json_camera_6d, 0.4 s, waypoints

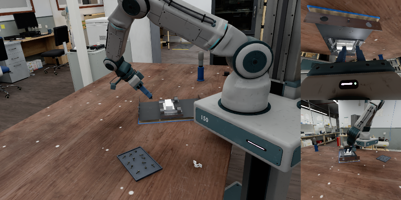R -11 -30 1073, 65 62 43, -26 -36 90, 30. Base. Camera 497, -7 -91 -40
{"arm": {"position": [-0.011, -0.030, 1.073], "rotation": [-0.712, 0.698, 0.071, -0.260, -0.356, 0.898], "gripper": 0.030}, "base": [0.000, 0.000, 0.000]}

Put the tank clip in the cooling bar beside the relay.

{"arm": {"position": [0.035, -0.031, 1.118], "rotation": [-0.660, 0.702, 0.268, -0.045, -0.394, 0.918], "gripper": 0.021}, "base": [0.000, 0.000, 0.000]}
